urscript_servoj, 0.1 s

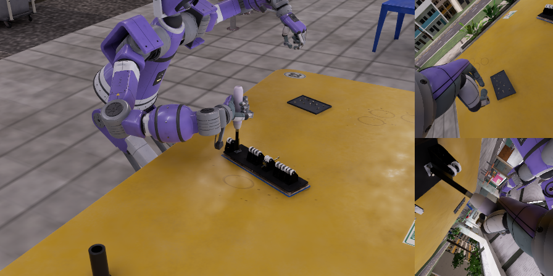R joints 78 58 -41 91 -31 67 10, 548 -150 167, 64 77 -8, -77 64 -4, 0, tips 35 64 102, 20 38 67, 5 37 67, -10 36 60. L joints 100 89 -44 125 85 -74 28, 453 327 202, 0 0 -100, -98 17 0, 1, tips 18 -35 107, 18 -59 108, 7 -43 74, -10 -40 66. Torso joints 291. Base. Camera 1275 -1522 905, -49 73 -48, 84 54 -3
servoj([1.3603, 1.0119, -0.7168, 1.5956, -0.5421, 1.1619, 0.1819]) # right
rq_move(255) # right
set_thumb([0.035, 0.064, 0.102]) # right
set_index([0.020, 0.038, 0.067]) # right
set_middle([0.005, 0.037, 0.067]) # right
set_ring([-0.010, 0.036, 0.060]) # right
servoj([1.7432, 1.5603, -0.7684, 2.1875, 1.4905, -1.2930, 0.4821]) # left
rq_move(252) # left
set_thumb([0.018, -0.035, 0.107]) # left
set_index([0.018, -0.059, 0.108]) # left
set_middle([0.007, -0.043, 0.074]) # left
set_ring([-0.010, -0.040, 0.066]) # left
set_torso([0.291])
set_base([0.000, 0.000, 0.0000])

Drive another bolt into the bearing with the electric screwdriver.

servoj([1.3526, 1.0107, -0.7151, 1.5937, -0.5395, 1.1616, 0.1725]) # right
set_thumb([0.034, 0.065, 0.101]) # right
set_index([0.022, 0.047, 0.057]) # right
set_middle([0.005, 0.047, 0.059]) # right
set_ring([-0.011, 0.045, 0.054]) # right
servoj([1.7436, 1.5591, -0.7681, 2.1871, 1.4900, -1.2941, 0.4824]) # left
rq_move(253) # left
